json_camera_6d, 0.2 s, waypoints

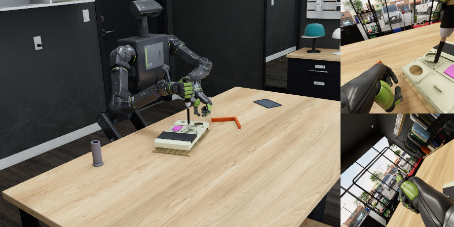R 138 -136 1825, 97 -9 -21, -18 25 -95, 0, tips 54 100 77, 22 32 65, 5 28 63, -11 27 62, -28 38 71. L 158 20 2027, -17 98 -6, -82 -11 57, 2, tips 17 -35 106, 18 -59 108, 7 -44 74, -10 -40 66, -21 -39 60. Base. Camera 731, -6 -94 -32
{"right": {"position": [0.138, -0.136, 1.825], "rotation": [-0.139, -0.965, -0.224, -0.179, 0.247, -0.952], "gripper": 0.000, "thumb": [0.054, 0.100, 0.077], "index": [0.022, 0.032, 0.065], "middle": [0.005, 0.028, 0.063], "ring": [-0.011, 0.027, 0.062], "little": [-0.028, 0.038, 0.071]}, "left": {"position": [0.158, 0.020, 2.027], "rotation": [-0.551, -0.150, -0.821, -0.816, -0.108, 0.567], "gripper": 0.002, "thumb": [0.017, -0.035, 0.106], "index": [0.018, -0.059, 0.108], "middle": [0.007, -0.044, 0.074], "ring": [-0.010, -0.040, 0.066], "little": [-0.021, -0.039, 0.060]}, "base": [0.000, 0.000, 0.000]}

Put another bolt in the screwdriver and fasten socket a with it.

{"right": {"position": [0.138, -0.133, 1.827], "rotation": [-0.137, -0.964, -0.227, -0.179, 0.249, -0.952], "gripper": 0.000, "thumb": [0.054, 0.100, 0.077], "index": [0.022, 0.035, 0.062], "middle": [0.005, 0.033, 0.058], "ring": [-0.012, 0.030, 0.057], "little": [-0.028, 0.039, 0.069]}, "left": {"position": [0.158, 0.020, 2.027], "rotation": [-0.550, -0.150, -0.822, -0.817, -0.107, 0.566], "gripper": 0.001, "thumb": [0.017, -0.035, 0.106], "index": [0.018, -0.058, 0.108], "middle": [0.006, -0.044, 0.074], "ring": [-0.010, -0.040, 0.065], "little": [-0.021, -0.039, 0.060]}, "base": [0.000, 0.000, 0.000]}
